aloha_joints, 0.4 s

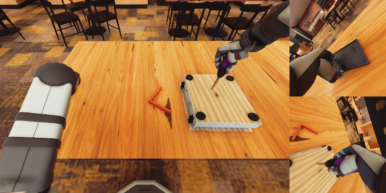R joints 157 42 44 98 63 -24 -61, 507 -285 270, -3 -18 -98, 94 34 -9, 25, tips 13 16 105, 18 54 105, 3 54 105, -11 48 102. L joints 112 -3 -26 74 20 -35 78, 560 455 2, 4 8 -100, 10 -99 -7, 3, tips 14 -28 89, 15 -51 91, 6 -36 62, -8 -34 55. Torso joints 588. Base. Head 0 50. Camera 130 -3 557, 64 0 -77, 0 -100 0
[1.947, -0.050, -0.454, 1.285, 0.342, -0.611, 1.362, 0.04, 0.014, -0.028, 0.089, 0.015, -0.051, 0.091, 0.006, -0.036, 0.062, -0.008, -0.034, 0.055, 2.744, 0.740, 0.769, 1.704, 1.097, -0.417, -1.071, 0.31, 0.013, 0.016, 0.105, 0.018, 0.054, 0.105, 0.003, 0.054, 0.105, -0.011, 0.048, 0.102, 0.588, 0.000, 0.000, 0.000, -0.001, 0.872]

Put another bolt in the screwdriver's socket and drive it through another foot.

[1.934, -0.039, -0.458, 1.279, 0.337, -0.602, 1.355, 0.00, 0.015, -0.031, 0.091, 0.015, -0.047, 0.091, 0.006, -0.036, 0.061, -0.008, -0.034, 0.055, 2.744, 0.736, 0.770, 1.700, 1.098, -0.421, -1.072, 0.13, 0.013, 0.037, 0.100, 0.017, 0.043, 0.102, 0.004, 0.043, 0.100, -0.011, 0.049, 0.102, 0.588, 0.000, 0.000, 0.000, -0.001, 0.872]
